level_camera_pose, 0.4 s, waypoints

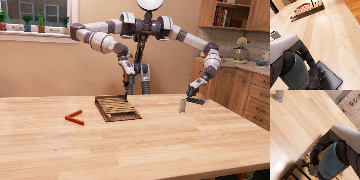R -27 395 1408, -12 99 5, 58 12 -81, 19, tips 22 39 152, 34 77 154, 9 80 154. L 485 508 1613, -14 98 11, 80 5 60, 0, tips 24 -50 133, 28 -65 135, 9 -55 88. Base. Camera 539, 2 29 96, 100 -8 0
R493599602488599505558512419019t500500500i500500500m500500500 L621627653486598511580505560000t500500500i500500500m500500500 B500500500

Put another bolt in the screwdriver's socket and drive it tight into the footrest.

R493599602488599506558512419004t500523493i498492498m500486494 Lt500499500i500501499
